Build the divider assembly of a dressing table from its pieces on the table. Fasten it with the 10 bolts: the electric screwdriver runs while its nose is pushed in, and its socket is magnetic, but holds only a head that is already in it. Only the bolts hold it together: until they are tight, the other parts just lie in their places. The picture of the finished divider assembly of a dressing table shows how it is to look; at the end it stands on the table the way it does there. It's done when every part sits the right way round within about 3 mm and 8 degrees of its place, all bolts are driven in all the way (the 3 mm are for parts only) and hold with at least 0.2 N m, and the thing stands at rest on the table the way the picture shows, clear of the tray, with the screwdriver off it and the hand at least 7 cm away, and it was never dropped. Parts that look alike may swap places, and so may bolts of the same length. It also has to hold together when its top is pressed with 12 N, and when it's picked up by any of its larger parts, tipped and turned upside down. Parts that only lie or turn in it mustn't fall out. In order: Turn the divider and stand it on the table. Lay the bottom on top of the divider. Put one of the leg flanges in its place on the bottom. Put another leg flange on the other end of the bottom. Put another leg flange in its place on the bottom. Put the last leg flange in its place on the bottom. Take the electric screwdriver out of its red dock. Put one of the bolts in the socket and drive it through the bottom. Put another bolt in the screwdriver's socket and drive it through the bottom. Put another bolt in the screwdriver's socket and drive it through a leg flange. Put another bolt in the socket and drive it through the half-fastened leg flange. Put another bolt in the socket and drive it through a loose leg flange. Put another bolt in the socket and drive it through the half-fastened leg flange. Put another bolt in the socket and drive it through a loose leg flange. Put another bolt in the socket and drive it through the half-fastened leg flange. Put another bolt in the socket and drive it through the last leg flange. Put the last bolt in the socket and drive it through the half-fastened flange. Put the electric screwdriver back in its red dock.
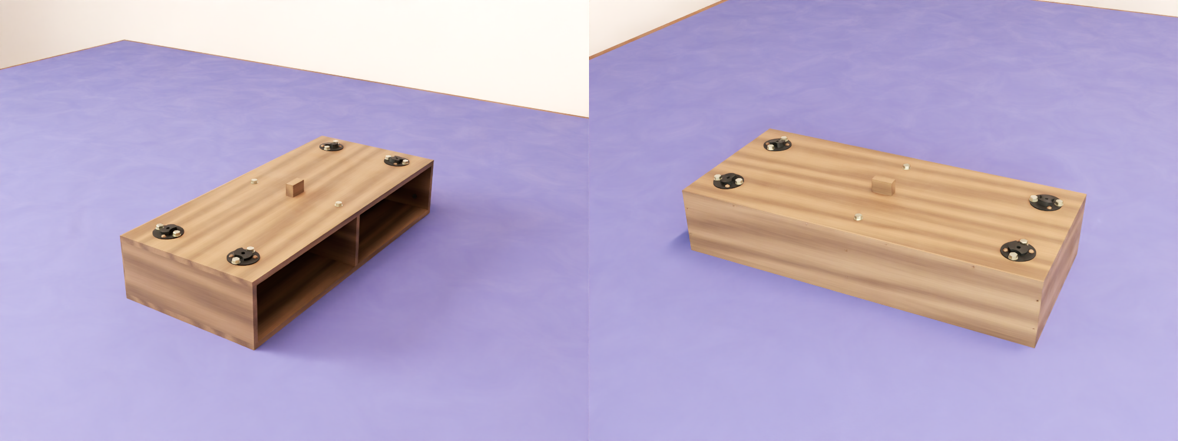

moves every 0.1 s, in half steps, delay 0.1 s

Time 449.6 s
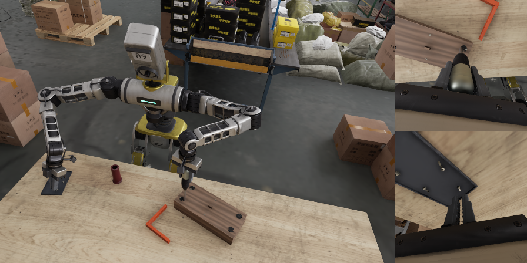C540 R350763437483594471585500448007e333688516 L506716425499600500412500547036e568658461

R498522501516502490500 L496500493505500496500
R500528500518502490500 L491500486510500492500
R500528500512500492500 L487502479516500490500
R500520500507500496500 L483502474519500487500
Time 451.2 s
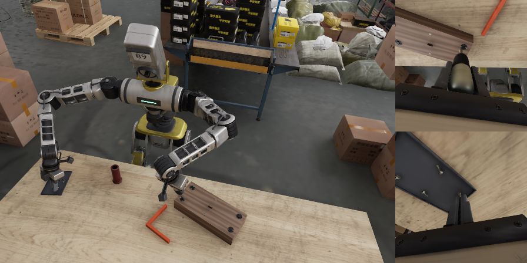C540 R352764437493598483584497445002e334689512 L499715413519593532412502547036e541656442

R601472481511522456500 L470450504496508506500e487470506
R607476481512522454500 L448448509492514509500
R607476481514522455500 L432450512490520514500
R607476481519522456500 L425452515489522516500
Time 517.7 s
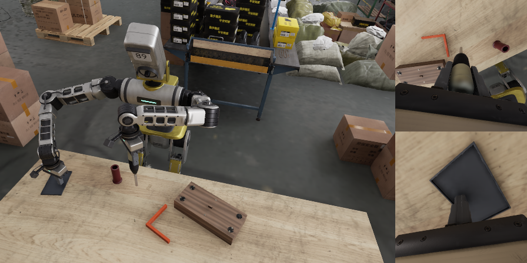C540 R352768449501600500408501538000e334692516 L455687420500600500443500582036e522644442

R486502484
R489502487
R492502490
hold
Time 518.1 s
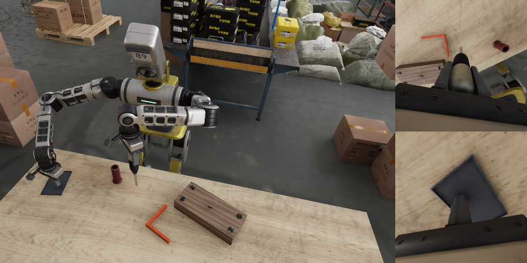C540 R350768446501600500408501538000e335693513 L455687420500600500443500582036e522644442

R499500498
R500494500
R501488502502504499514
R506484511505512496509
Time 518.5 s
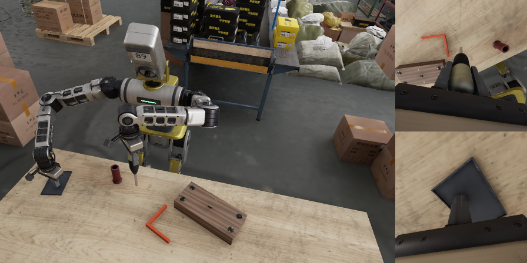C540 R349767445501600500408501539000e335693513 L455687420500600500443500582036e522644442

R510484518507518496500
R511488520508520497500
R509492514508516497500
R506496506
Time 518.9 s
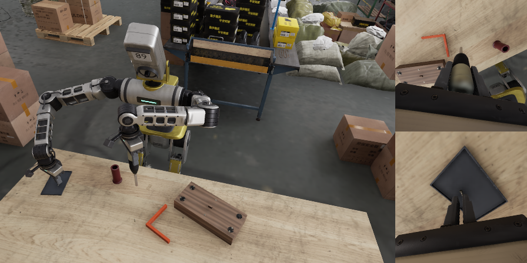C540 R351764449503600505413500550008e334692514 L455687420500600500443500582036e522644442

hold
R501500502
hold
hold
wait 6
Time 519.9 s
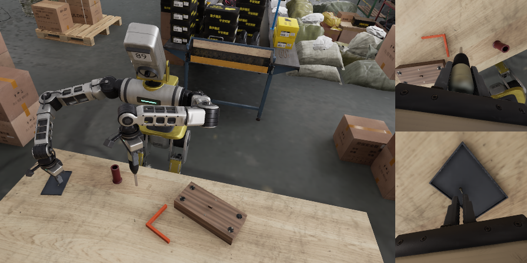C540 R352764449504600506414500551008e334691514 L455687420500600500443500582036e522644442

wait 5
R500502500500498500500
R496512501500488500500
R492524503500478500500
R495528504500482500500
R499522503500490500500
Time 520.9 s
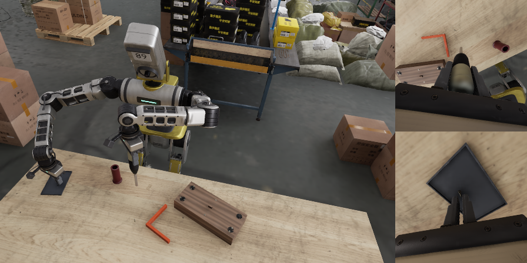C540 R351767450504600507409500542008e334692514 L455687420500600500443500582036e522644442

R498512501
R498504501500498500492
hold
hold
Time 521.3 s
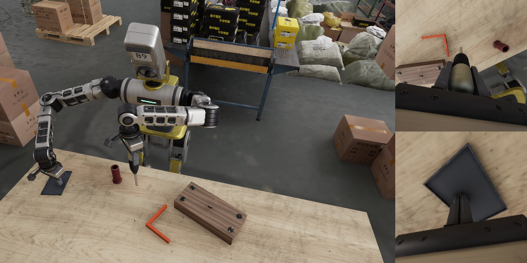C540 R350769450503600507408500539001e335693513 L455687420499600500443500582036e522644442

hold
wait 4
R500498500
R502480499499500498500
R511462496499496496500
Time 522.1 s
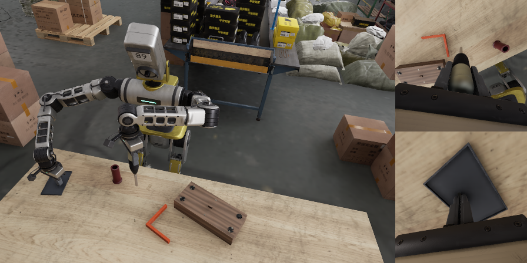C540 R351769450503600507408501539002e335693513 L455687420500600500443500582036e522644442

R536456488499480485500
R561464481500462475500
R578472474497452467500
R584478474495450461500
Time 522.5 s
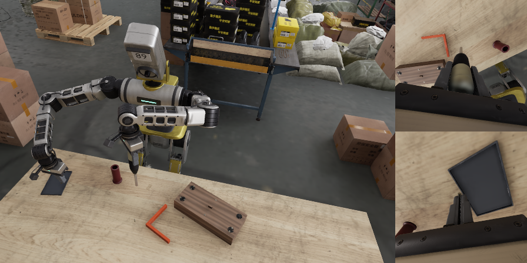C540 R360760447515599508403513521002e335692512 L455687420500600500443500582036e522644442

R586480473491450461500e511510465
R588480474487450462500 Le499498503
R588478473483450461500
R588478473480452460500
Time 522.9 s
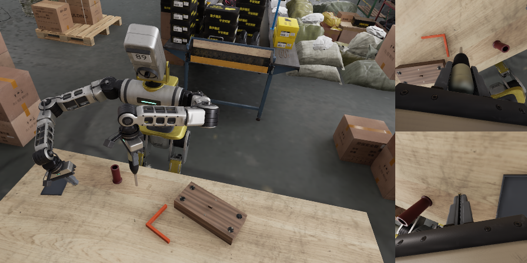C540 R379756441539591511411541482002e338694504 L455687420500600500443500582036e522644442

R587480471478454459500
R587478471474456460500
R588478473472460461500
R586478473470462460500
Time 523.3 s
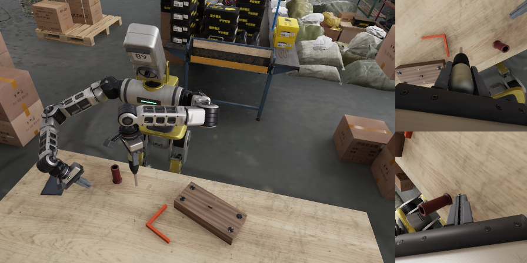C540 R398751435561578514438557446002e343700497 L455687420500600500443500582036e522644442

R583478472467462458500
R583476472463464460500
R583476472461468460500
R583474472459472459500
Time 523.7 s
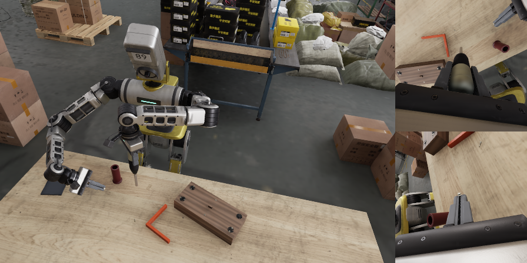C540 R417746429578560515475553419002e351707490 L455687420500600500443500582036e522644442

R583474472459474459500
R583474472457476460500
R583476472454480458500
R581476473455484460500
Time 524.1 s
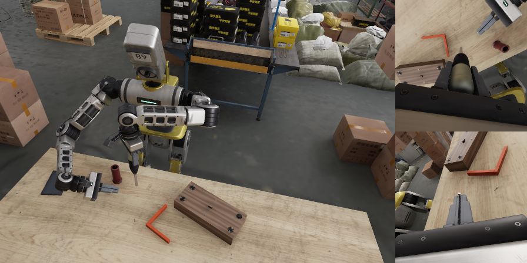C540 R435740422591538516505528404002e361714483 L455687420500600500443500582036e522644442

R578474480462490469500
R570474487471494478500
R552480497485496488500
R532486502494498496500
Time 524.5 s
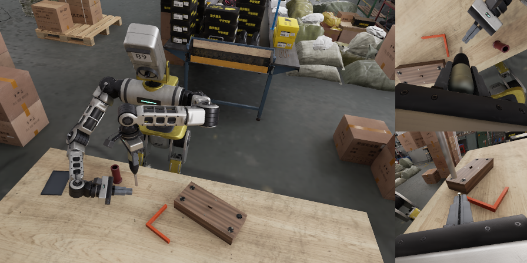C540 R451735419596522515515501401002e373719479 L455687420500600500443500582036e522644442

R515492501
hold
hold
hold
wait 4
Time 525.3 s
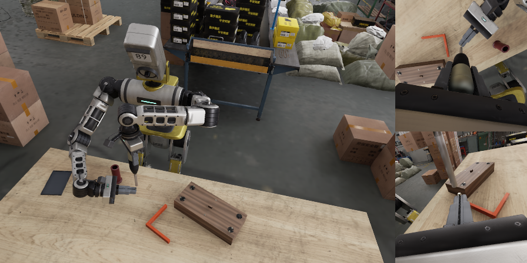C540 R454734419596521516516500401002e375720478 L455687420500600500443500582036e522644442

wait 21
L500498500500496500500
L499500498500486500500
L497502497500478500500
L497502497500476500500
L497502499500476500500
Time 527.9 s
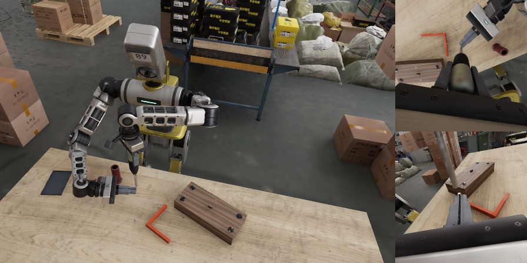C540 R454734419596521516516500401002e375720478 L454688419500600500435500576036e522644442

L497502499500476500500
R501498502 L497504499500476500500
L499502496500476500500
L499504496500480500500
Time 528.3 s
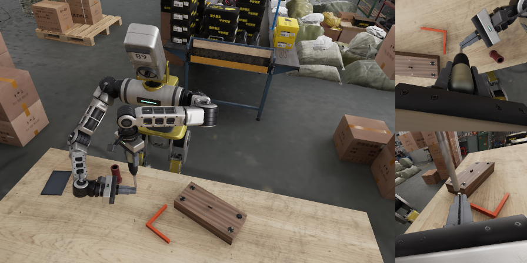C540 R454733419596521516516500401002e375720478 L454689419500600500423500563036e521644442

L497506499500488500500
L499508498500494500500
L503504497
L504500499
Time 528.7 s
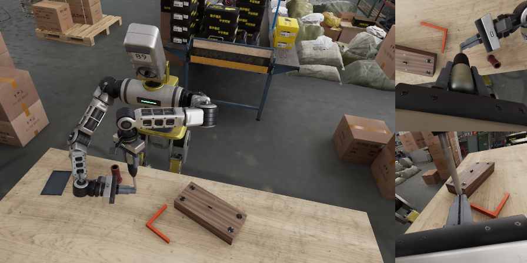C540 R454734419596522515516500401002e375720478 L453691418500600500416500555036e521644442

L503500503
R498498501 L502500506
L497500505
hold
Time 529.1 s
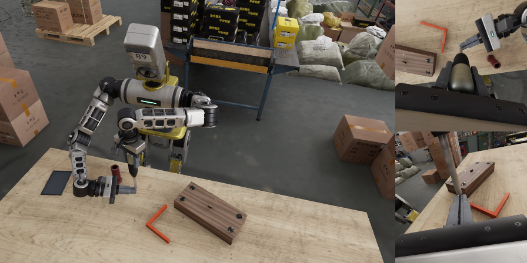C540 R454734419596522516516500401002e375720478 L454691419499600500416499555036e522644442

L496496499
L497496497
L499498496
L501498497
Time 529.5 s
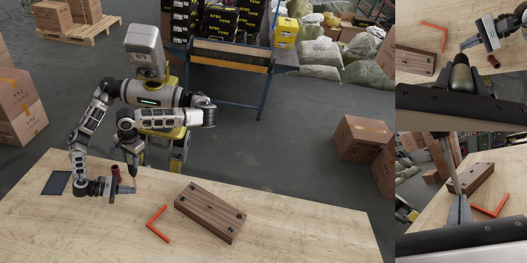C540 R453733419596521515516500401002e375720478 L453691419500600500416500555036e521644442

L504496499
hold
L503496501
L501498502497496499500
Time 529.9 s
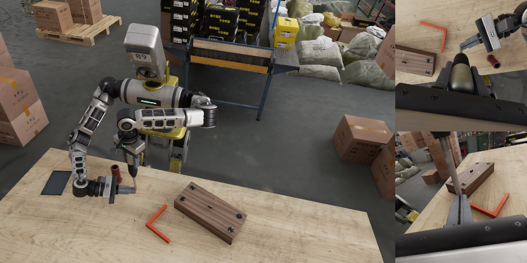C540 R453733419596521515516500401002e375720478 L454691418499600500416499555036e521644442

L499498503497488499500
L498498501499494498500
L499498498500516500500
L502500499498520501500
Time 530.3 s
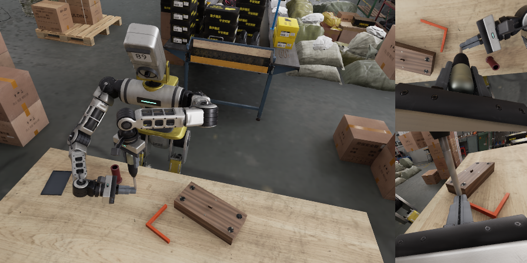C540 R453733419596521516516500401002e375720478 L453691419500600500414500551036e521644442

L500498500498502501500
L500498500500492500500
L500498500500494500500
L500498500
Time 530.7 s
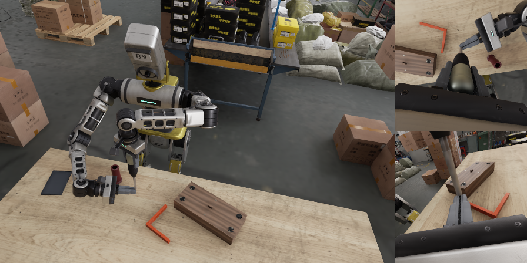C540 R453734419596521515516500401002e375720478 L453691419499600500417500555036e521644442

hold
hold
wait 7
R500500500500500500514
R500500500500500500507
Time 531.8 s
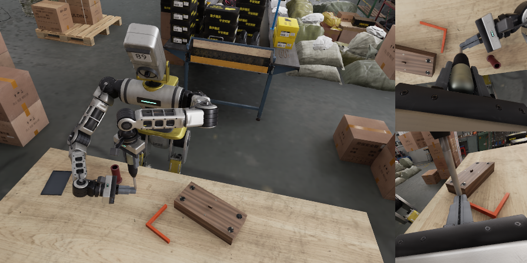C540 R453734419596521515516500401002e375720478 L453691419499600500416500555036e521644442

hold
hold
hold
hold
L500496500
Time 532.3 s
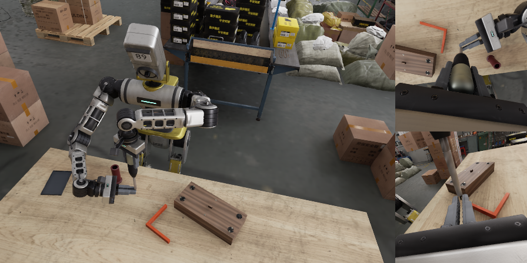C540 R453734419596521516516500401007e375720478 L453691419499600500416500555036e521644442

R485502499 L504482501
R465506495502500499500 L510466499
R446510495515504508500 L539472495
R439512500531510517500 L571494493e563498512
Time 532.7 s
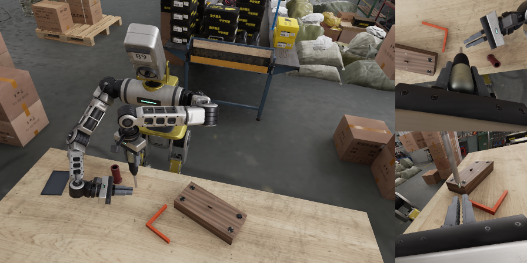C540 R448734418596521515515502401007e374719478 L455687418499600500416500555036e522643442

R443514507544516523500 L596508491
R448514509551518527500 L601510491
R453514510556520528500 L600512490
R454514509556524528500 L600514490
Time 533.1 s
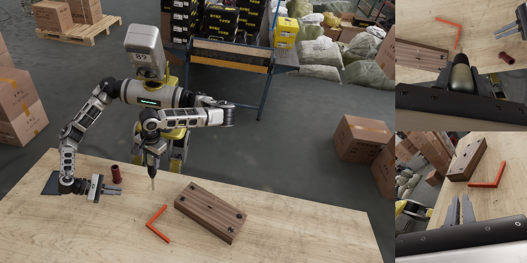C540 R436737419593534514500537407007e366716481 L476689416499600499416499555036e538645446

R454514509554526528500 L600514490
R453514512552528529500 L600514490e571520535
R453514510550530530500 L601514491
R453514510549532528500 L601510491
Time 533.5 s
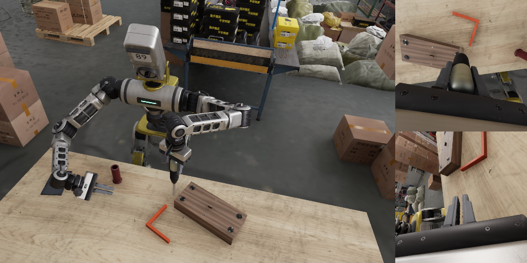C540 R426741421587548512472567431007e358710483 L498693414499600500416499555036e555650452

R453512510549536526500 L600510490
R453514510547538526500 L600512490
R453514510545538527500 L601512491
R453514510545540527500 L600512490
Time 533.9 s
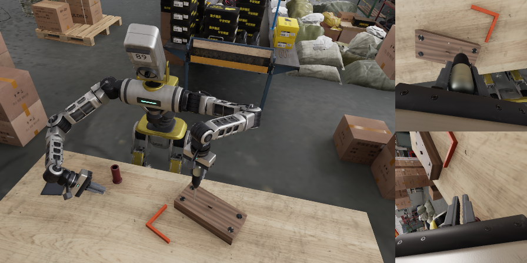C540 R416744423578561509444577469007e352705486 L520696412499600500416499555036e568657461

R452512508542544526500 L597512488e534518539
R452512508542546526500 L598512490
R451510510540546525500 L598512490
R451510510538546525500 L598514490
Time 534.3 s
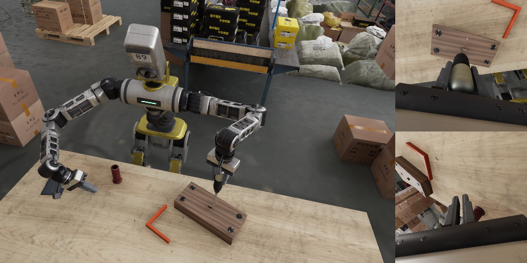C540 R405746425568573507427566515007e347699489 L541699410499600500416499555036e576662469

R451512510535550524500 L598512490
R450512508534552525500 L598510490
R450512508531552523500 L588518491
R450510508530554521500 L573526492
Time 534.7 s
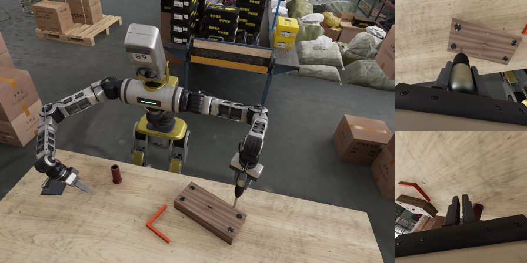C540 R395749427556583505430543557007e343695493 L563702408499600500416499555036e580666475

R451512510529556522500e487476513 L544530494
R451512510527556523500 L518530496
R451512510524556521500 L502520499
R451512510522558522500
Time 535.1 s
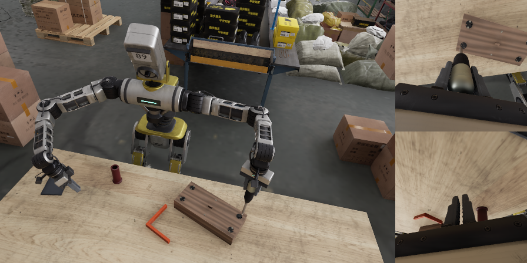C540 R384751429542591502456518588007e341690496 L571709407499600500416500555036e581668477

R451510510518560521500
R450510508516560522500
R452510508515560520500
R450510508513562519500
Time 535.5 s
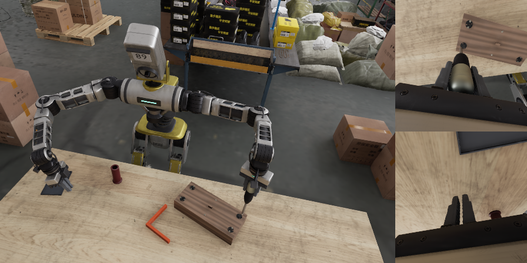C540 R373754431527596499498501600007e338688499 L571710407499600500416500555036e581668477

R451510510509562520500
R451510510506562519500
R454518509503556516500 L500498500
R462530506503548514500
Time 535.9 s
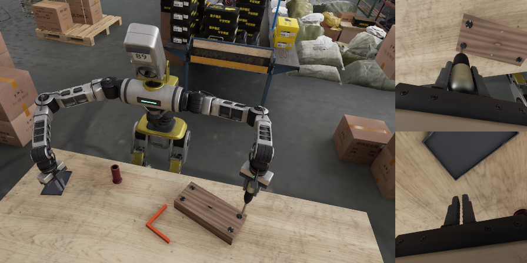C540 R362756433513599496543498590007e337687503 L571710407499600500416500555036e581668477

R477536506503530509500
R491536503501512504500
R496524501
hold
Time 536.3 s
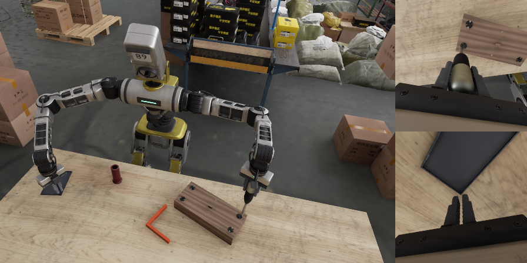C540 R358764434506600496559499581007e337688503 L571710407499600500416500555036e581668477

R500500500500500500500
hold
hold
hold
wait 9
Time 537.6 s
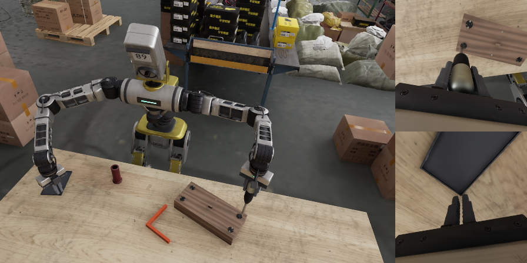C540 R358764434506600496559499581007e337689503 L571710407499600500416500555036e581668477

L500498500
L499506496
L496516495
L496516495
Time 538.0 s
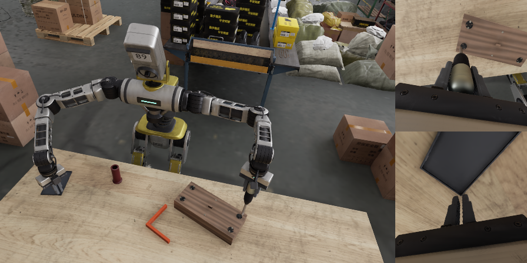C540 R358764434506600496559500581007e337689503 L571711406499600500416499555036e581669477

L499510498
L500506500
L500504500
hold
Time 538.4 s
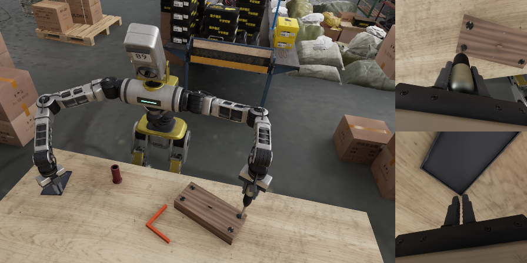C540 R358764434506600496559499581007e337689503 L571714406499600500416500555036e581669477

hold
hold
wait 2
L498498501
L498502501
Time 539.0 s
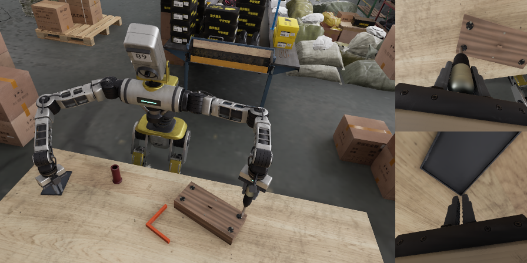C540 R358764434506600496559499581007e337689503 L571714406499600500416499555036e581669477

L500506500
L500508500
L500508500
L500510500
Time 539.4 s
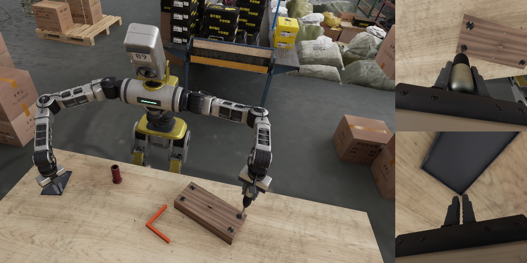C540 R358764434506600496559500581007e337689503 L571715406499600500416500555036e581669477

L500512500
L500512500
hold
L502510499
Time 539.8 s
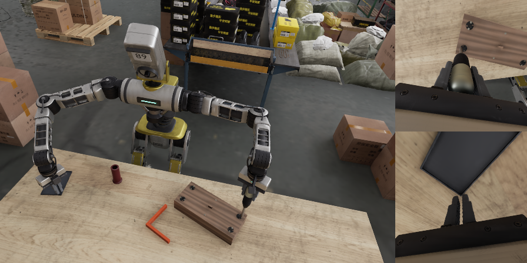C540 R358764434506600496559500581007e337689503 L570716406500600500416500555036e581670476

hold
L502510499
L500510500
L500512500
